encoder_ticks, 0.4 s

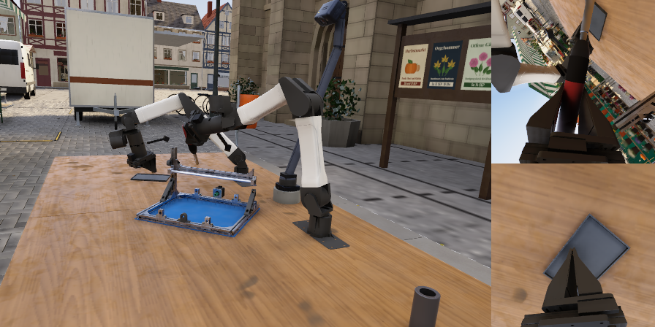R joints -12 46 66 82 101 -37, 408 -436 30, -27 -13 -95, -44 90 0, 2. L joints 60 12 108 -16 94 42, 319 -183 203, 55 -80 -24, 54 56 -63, 31. Camera 655 1112 408, -39 -90 -21, -92 39 5
1907,2575,2796,2982,3196,1628,2,2732,2183,3276,1864,3122,2522,31

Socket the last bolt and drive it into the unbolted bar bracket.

1922,2562,2796,2984,3207,1587,0,2732,2183,3276,1864,3122,2522,21
